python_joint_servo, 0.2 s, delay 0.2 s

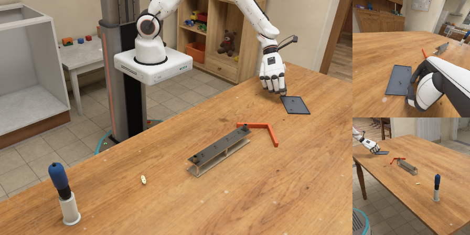R joints -41 38 100 -80 59 142, 655 293 28, 38 15 -91, 45 -89 4, 0, tips 24 51 155, 26 83 157, 9 61 105, -14 57 94, -30 55 85. Torso joints 448. Base. Camera 1214 -942 717, -60 59 -55, 69 72 1
arm.servo_j([-0.714, 0.668, 1.743, -1.388, 1.028, 2.485])
arm.gripper.move(0.000)
arm.move_thumb(0.024, 0.051, 0.155)
arm.move_index(0.026, 0.083, 0.157)
arm.move_middle(0.009, 0.061, 0.105)
arm.move_ring(-0.014, 0.057, 0.094)
arm.move_little(-0.030, 0.055, 0.085)
torso.move(0.448)
base.move(0.000, 0.000, 0.000)

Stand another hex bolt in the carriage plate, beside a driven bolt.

arm.servo_j([-0.735, 0.748, 1.623, -1.335, 1.162, 2.629])
